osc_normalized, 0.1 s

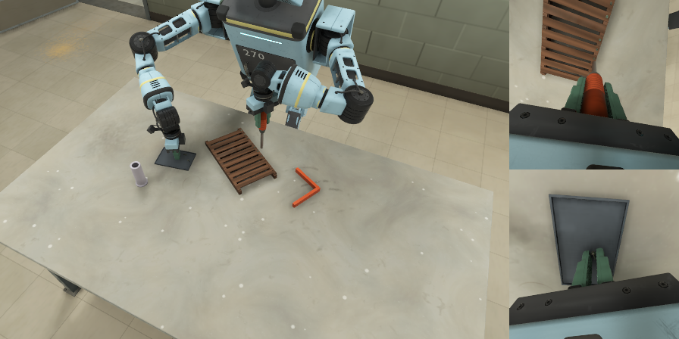R 529 -203 15, 0 0 -100, -88 -47 0, 10. L 392 119 214, 0 0 -100, -86 51 0, 30. Base. Camera 1301 524 1118, -58 -28 -76, -43 90 0

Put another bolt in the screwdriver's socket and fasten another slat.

[-0.002, 0.006, 0.000, 0.000, 0.000, 0.000, 0.61, 0.000, 0.000, 0.000, 0.000, 0.000, 0.000, 1.00, 0.000, 0.000, 0.000]
